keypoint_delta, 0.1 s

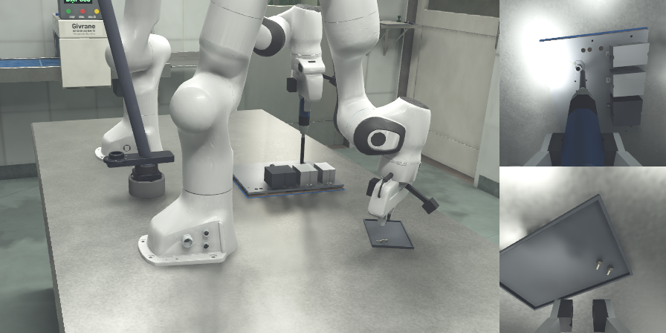R 336 537 1239, -11 99 5, -52 -2 -85, 17. L 175 369 1669, 4 100 5, 20 4 -98, 30. Camera 591, 1 32 95, 100 -3 0

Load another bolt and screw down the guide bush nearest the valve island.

R496508488511501495528502488 L500499500494499529506501470
